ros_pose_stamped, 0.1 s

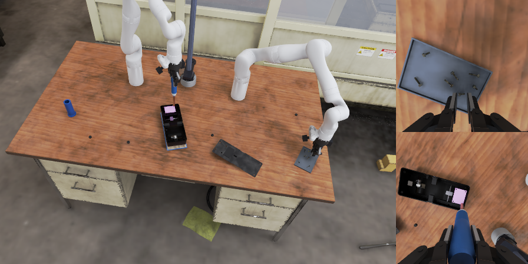R 285 -39 1023, 0 -1 -100, -82 -57 1, 30. L 449 763 802, 0 0 -100, -100 2 0, 17. Camera 1488 197 2151, -62 -4 -79, -14 99 5
right_pose: {position: {x: 0.2854, y: -0.0386, z: 1.0227}, orientation: {x: 0.887, y: -0.461, z: 0.001, w: 0.005}}
right_gripper: {position: 0.0297}
left_pose: {position: {x: 0.4487, y: 0.7629, z: 0.8017}, orientation: {x: 0.701, y: -0.713, z: -0.002, w: 0.000}}
left_gripper: {position: 0.0170}

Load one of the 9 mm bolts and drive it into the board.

right_gripper: {position: 0.0199}
left_pose: {position: {x: 0.4488, y: 0.7628, z: 0.8021}, orientation: {x: 0.701, y: -0.713, z: -0.002, w: 0.000}}
